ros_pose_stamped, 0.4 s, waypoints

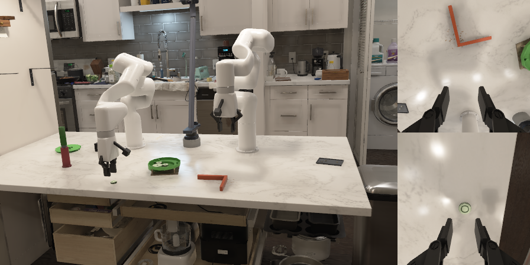R 613 -190 62, 1 0 -100, 100 -7 1, 40. L 439 301 220, 0 0 -100, -17 -99 0, 51. Camera 2055 645 603, -93 -27 -24, -27 96 -5
right_pose: {position: {x: 0.6130, y: -0.1903, z: 0.0623}, orientation: {x: 0.732, y: 0.681, z: 0.005, w: 0.002}}
right_gripper: {position: 0.0396}
left_pose: {position: {x: 0.4394, y: 0.3008, z: 0.2196}, orientation: {x: 0.996, y: -0.085, z: -0.001, w: 0.001}}
left_gripper: {position: 0.0509}

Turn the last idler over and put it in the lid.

right_pose: {position: {x: 0.6144, y: -0.1861, z: 0.0524}, orientation: {x: 0.731, y: 0.678, z: 0.060, w: -0.050}}
right_gripper: {position: 0.0359}
